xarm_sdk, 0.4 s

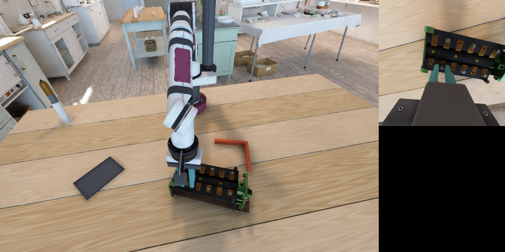R 500 -97 88, 0 0 -100, 32 95 0, 15. Camera 762 -117 539, -74 10 -66, 17 98 -4
arm.set_servo_cartesian([500.0, -96.6, 88.1, 179.7, 0.0, 161.3])
arm.set_gripper_position(163)

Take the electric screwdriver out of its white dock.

arm.set_servo_cartesian([491.2, -112.7, 113.2, 180.0, 1.5, 167.5])
arm.set_gripper_position(588)
